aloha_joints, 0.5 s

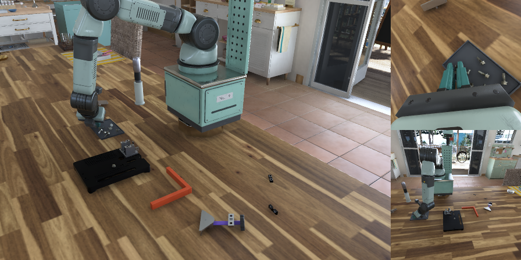R joints 4 65 -6 106 -58 42 -6, 364 -232 24, -29 -60 -74, -83 55 -12, 11. Camera 705 935 613, -51 -71 -47, -81 58 1
[0.071, 1.131, -0.102, 1.854, -1.018, 0.724, -0.096, 0.12]

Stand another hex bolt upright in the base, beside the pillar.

[0.073, 1.058, -0.097, 1.900, -1.003, 0.737, -0.113, 0.00]
